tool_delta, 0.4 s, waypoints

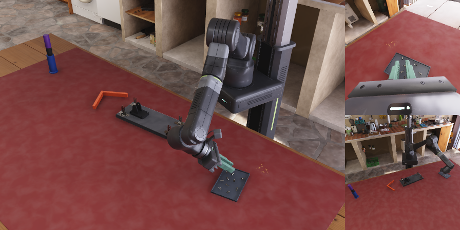R 199 899 937, 77 64 6, 7 0 -100, 16. Base. Camera 971, 0 59 81, 100 0 0

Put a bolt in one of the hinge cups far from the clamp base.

R478497522499515499497 B500500500
